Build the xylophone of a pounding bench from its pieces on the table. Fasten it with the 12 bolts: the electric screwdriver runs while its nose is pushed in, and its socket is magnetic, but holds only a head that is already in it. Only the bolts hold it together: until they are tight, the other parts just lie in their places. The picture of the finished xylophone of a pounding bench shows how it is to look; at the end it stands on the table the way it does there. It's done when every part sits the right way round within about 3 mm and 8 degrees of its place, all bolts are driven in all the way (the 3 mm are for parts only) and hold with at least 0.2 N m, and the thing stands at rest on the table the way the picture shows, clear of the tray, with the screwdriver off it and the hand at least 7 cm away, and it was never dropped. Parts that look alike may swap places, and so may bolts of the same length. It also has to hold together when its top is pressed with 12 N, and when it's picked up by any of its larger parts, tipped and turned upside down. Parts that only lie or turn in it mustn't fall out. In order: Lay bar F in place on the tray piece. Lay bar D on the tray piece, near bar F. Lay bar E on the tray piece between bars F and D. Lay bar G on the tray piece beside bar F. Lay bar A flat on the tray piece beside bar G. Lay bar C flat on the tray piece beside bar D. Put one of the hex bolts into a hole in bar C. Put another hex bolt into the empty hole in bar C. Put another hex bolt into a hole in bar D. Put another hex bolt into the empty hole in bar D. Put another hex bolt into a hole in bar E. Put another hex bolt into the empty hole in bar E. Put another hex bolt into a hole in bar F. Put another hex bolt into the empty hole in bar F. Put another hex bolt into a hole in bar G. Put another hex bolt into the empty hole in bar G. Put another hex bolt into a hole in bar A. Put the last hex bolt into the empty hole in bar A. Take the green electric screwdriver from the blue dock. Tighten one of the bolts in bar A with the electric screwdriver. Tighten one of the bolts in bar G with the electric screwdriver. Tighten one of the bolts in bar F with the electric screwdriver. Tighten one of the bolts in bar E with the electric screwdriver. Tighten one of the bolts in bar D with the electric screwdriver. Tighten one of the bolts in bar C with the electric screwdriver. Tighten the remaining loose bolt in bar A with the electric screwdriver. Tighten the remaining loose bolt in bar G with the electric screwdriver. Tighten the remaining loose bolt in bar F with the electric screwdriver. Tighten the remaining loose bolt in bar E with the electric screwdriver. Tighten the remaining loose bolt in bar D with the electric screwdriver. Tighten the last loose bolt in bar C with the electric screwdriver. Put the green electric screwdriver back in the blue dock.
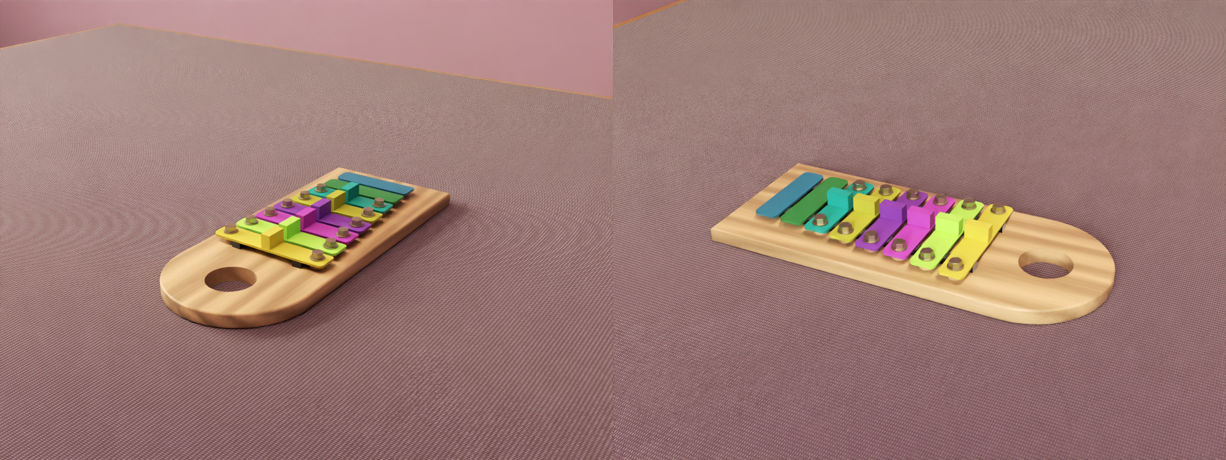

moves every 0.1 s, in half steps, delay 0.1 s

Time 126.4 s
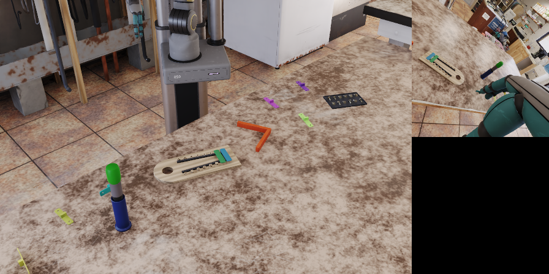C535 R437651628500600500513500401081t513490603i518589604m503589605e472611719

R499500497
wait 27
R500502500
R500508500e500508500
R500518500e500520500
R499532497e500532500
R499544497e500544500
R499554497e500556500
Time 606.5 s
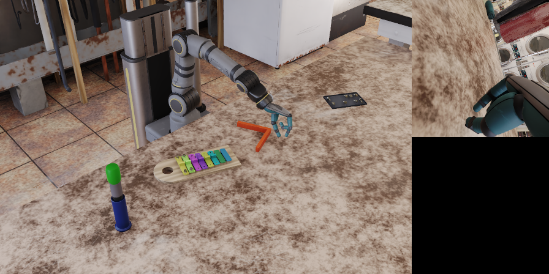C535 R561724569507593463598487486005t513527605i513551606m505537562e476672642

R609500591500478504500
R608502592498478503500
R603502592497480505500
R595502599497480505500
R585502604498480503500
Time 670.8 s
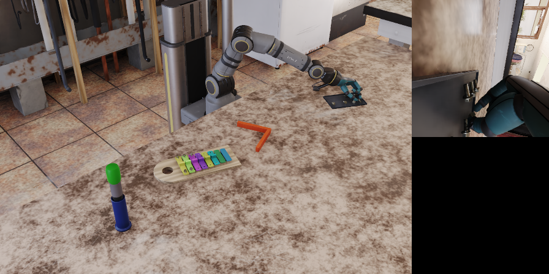C535 R646738648552567447579486560004t512528604i513552606m505537562e530678663

hold
Rt500504500i501493499
Rt501500500i500496499
Rt500501500i500497499m500499499
Ri500499500
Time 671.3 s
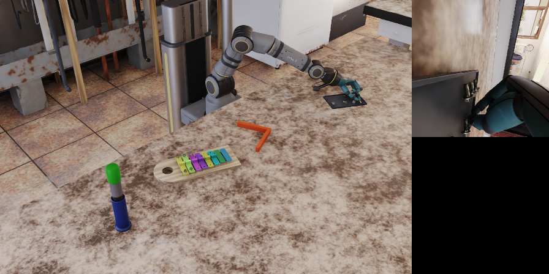C535 R646738648552567447579486560000t513531604i514544605m505537562e530678663

Rm500500499
Ri500499500m500500499
Rt500501500
hold
Ri500499500
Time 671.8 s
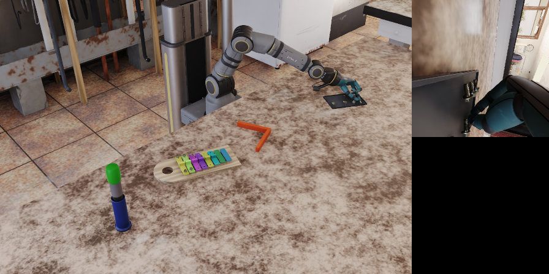C535 R646738648552567447579486560000t513532604i514543605m505537561e530678663

Rt500502500
Ri500498499
hold
Rt500502499i500498499
R499500497
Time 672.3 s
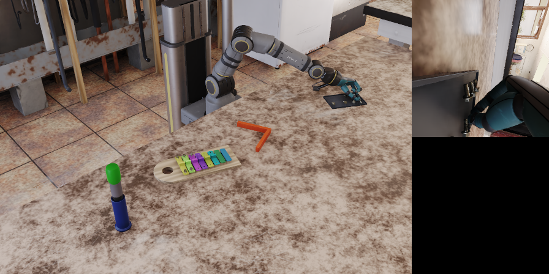C535 R646738648552567447579486560000t513532605i514543605m505536561e530678663

hold
hold
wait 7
Rt500499500i500501500
Rt500496500i499507501m500500501
Rt500493500i499510500m500500502
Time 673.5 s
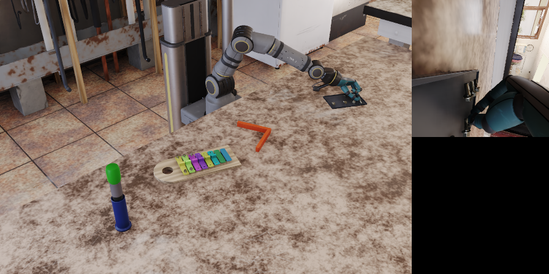C535 R646738648552567447579486560000t513532604i514543605m505536561e530678663

Ri499509500
hold
hold
Rt501498500
hold
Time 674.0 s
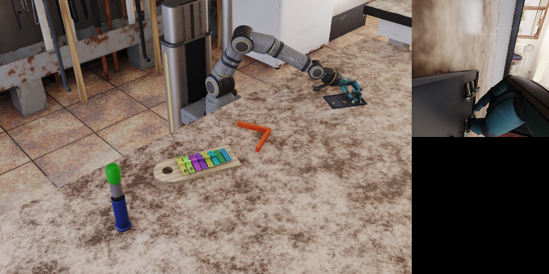C535 R646738648552567447579486560006t512526604i513553605m505537563e530678663

hold
hold
Rt501499501
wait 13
Rt501498500
hold
hold
hold
hold
Rt502499500
hold
hold
hold
hold
hold
hold
hold
hold
hold
Rt502499501
hold
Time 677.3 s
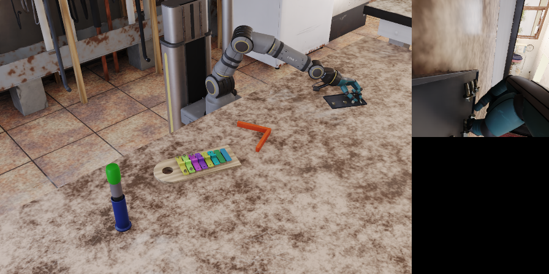C535 R646738648552567447579486560008t512525604i513553605m505537563e530678663

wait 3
Rt502499500
hold
R499496497
R498490499
R498482499
R498472499502504501500t500501500
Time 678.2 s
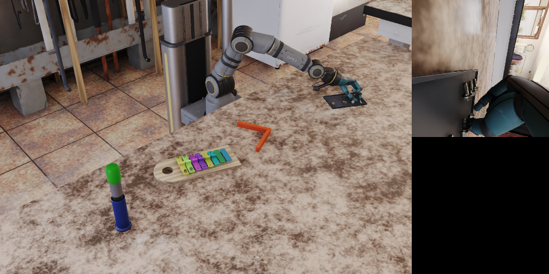C535 R646738648552567447579486560008t514524605i513553605m505537563e530678663

R497468498504510505500t499503499i500498499
R494466499509516508500t499509498i501492498m500500498
R489470498514522511500t500515495i502486495m500500497
R486474496520530514500t501518493i503484493
R483478497523534516500t501512496i502490496m500500497
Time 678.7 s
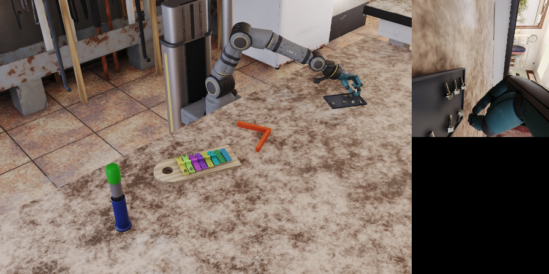C535 R644732648542573446586487550000t513535602i514543602m505537560e529676669

R481480496523538516500t501507498i501494498m500500497
R481482496524540514500t501505498i501495499
R482484494525540513500t499491503i498508503m500500504
R481486493526540511500
R481488493527540509500
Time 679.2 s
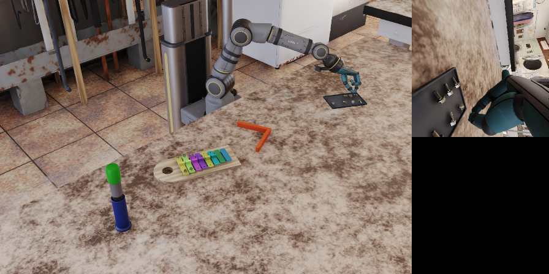C535 R640729648520585452597490523000t513530604i513549605m505536561e529676674

R481490493528538508500
R482490494528538508500
R481490493529538506500
R481490493528540503500
R481490493529540501500
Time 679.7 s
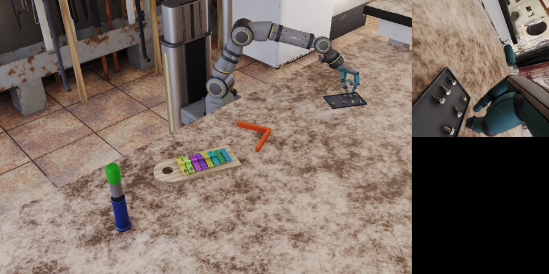C535 R636728647506594465600493497005t512527605i513551605m505537562e530676675

R481490493529540499500
R479490492529540499500
R478490494528538496500
R478492494528538496500
R476492493527540493500
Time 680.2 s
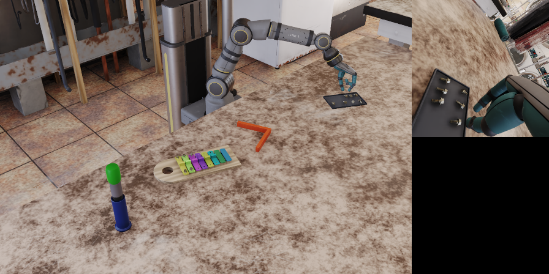C535 R631726647500599486594495465005t512527605i513551605m505537562e529675675

R477492491528540491500
R477492491527540490500
R479490492526540488500
R478492494526540488500
R477492496524538487500
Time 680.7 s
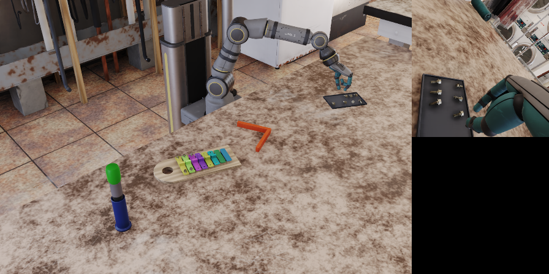C535 R627724646506600505580498440005t512527605i513551605m505537562e526674676

R480492495522534487500
R482494494516528489500
R487494495511520493500
R492496498508512495500
hold
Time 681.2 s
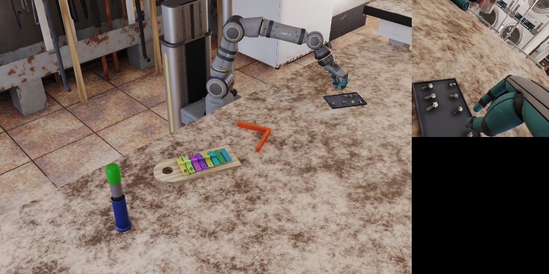C535 R624723646514598514568500426005t512527605i513551605m505537562e522673677

hold
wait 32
R499500497501498498500
R503502495502496497500
R508506491507490492500
R514510485512482488500
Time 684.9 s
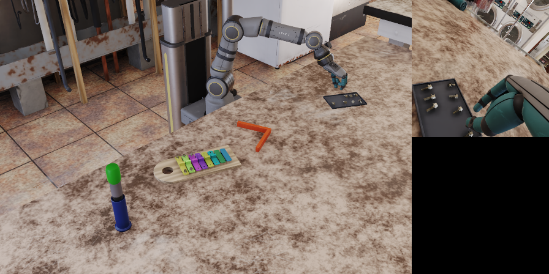C535 R625723645516598515568500426005t512527605i513551605m505537562e522673677

R517512480516476484500
R520514475520470482500
R522514471523468481500
R526514469526466480500
R527514470526466480500
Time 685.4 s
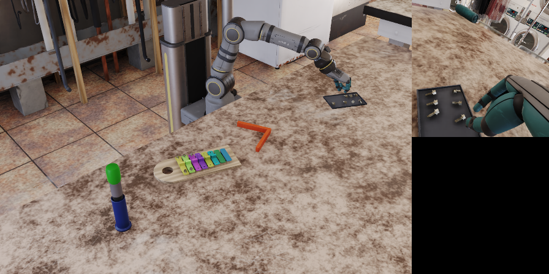C535 R629726642522593531580501440005t512527605i513551605m505537562e525675672

R527514470527466481500
R526514471526468483500
R523512474525472485500
R518508478522476487500
R512506484517482491500
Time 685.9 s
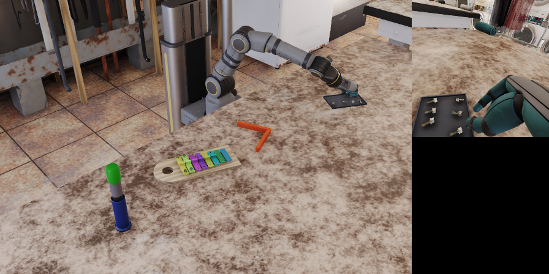C535 R634728637522582552591501459005t512527605i513551605m505537562e532681659

R508504491
hold
hold
hold
hold
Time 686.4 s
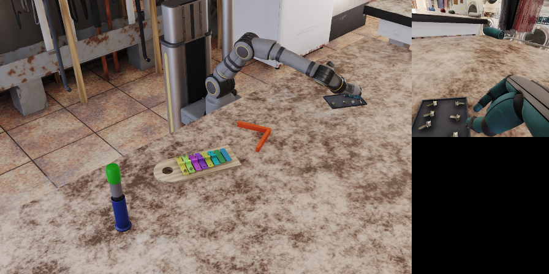C535 R635729636521579558594500465005t512527605i513551605m505537562e534683656

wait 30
R500502500505498496500
R502508504512498491500
R505514508523496486500
R510520511532494482500
R511524513538494479500
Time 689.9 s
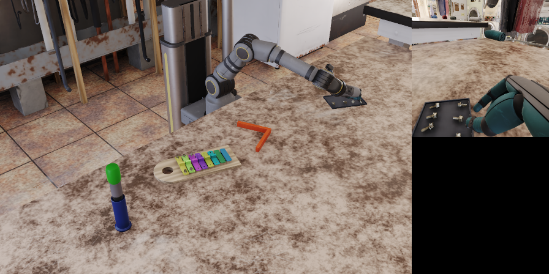C535 R636731637525571566594498467005t512527605i513551605m505537562e534684653

R512528514541492478500
R512528514541492478500
R512528512537492480500
R509528508528494484500
R504526505518496490500
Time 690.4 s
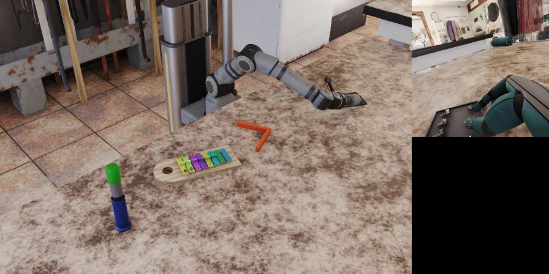C535 R639736641529547583595493471005t512527605i513551605m505537562e536692644

R502522501
R500516500504500498500
hold
hold
hold
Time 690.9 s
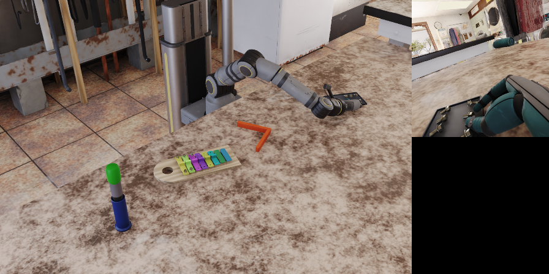C535 R639739641530543585595492471004t513527605i513551605m505537562e537694642

Rt500500499
hold
hold
Rt499500500
hold
hold
hold
hold
hold
Rt498500500
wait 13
Rt498500501
hold
hold
hold
hold
Rt497499499
hold
hold
hold
hold
hold
R500500500501500503500
R500498500504500509500
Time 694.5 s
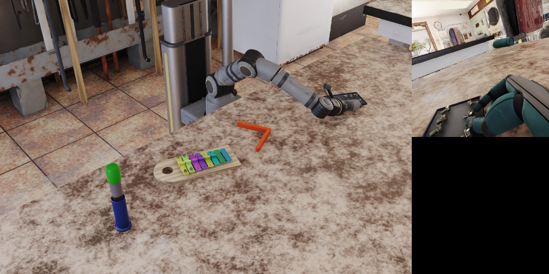C535 R639739641530543585595492471004t513527604i513551605m505537562e537694642

R500498500504500516500
R500498500505500515500
hold
R501498503t499499500
R501500505t500499500
